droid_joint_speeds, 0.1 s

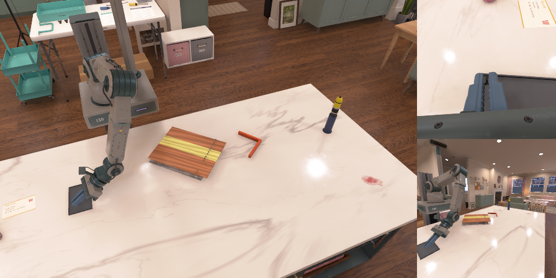R joints -12 68 -22 113 -93 38 0, 491 -243 53, 9 -84 -53, -99 -11 0, 6. Torso joints 600. Base. Camera 1300 31 1047, -66 26 -70, 38 92 -1

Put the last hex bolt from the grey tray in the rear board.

[-0.08, -0.45, 0.23, 0.23, 0.14, -0.29, -0.32, 1.00, 0.000, 0.000, 0.000, 0.00]
